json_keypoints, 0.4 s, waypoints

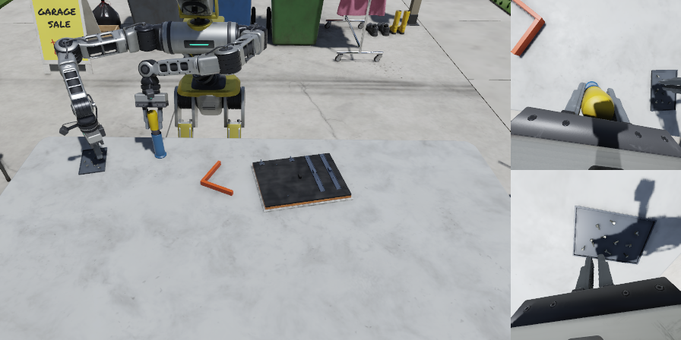R 435 -375 50, 0 0 -100, -82 -57 0, 10. L 384 -157 147, 37 0 -93, -1 -100 0, 37. Base. Camera 1570 228 978, -75 0 -66, -1 100 0
{"right": {"points": [435.7, -374.9, 170.5, 447.3, -366.5, 50.4, 423.1, -383.5, 50.5]}, "left": {"points": [338.9, -156.6, 258.6, 383.4, -185.7, 147.2, 384.0, -128.2, 147.3]}, "base": [0.0, 0.0, 0.000]}

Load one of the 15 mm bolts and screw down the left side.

{"right": {"points": [444.7, -386.7, 144.0, 456.5, -378.5, 24.0, 431.8, -395.0, 24.1]}, "left": {"points": [337.1, -154.3, 305.0, 381.7, -178.2, 193.6, 382.3, -130.7, 193.8]}}
